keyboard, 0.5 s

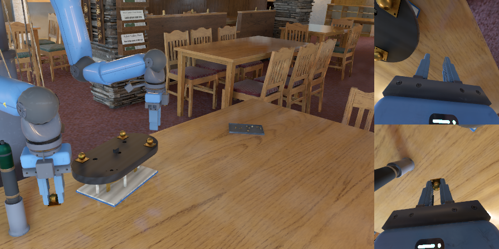R -287 454 647, 0 100 5, 97 -1 23, 20. L -97 456 1096, 0 100 -1, 11 1 99, 34. Base. Camera 573, 1 38 92, 100 -3 0

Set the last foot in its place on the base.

R> d61 r17 w83 k2 q28 l1 x20
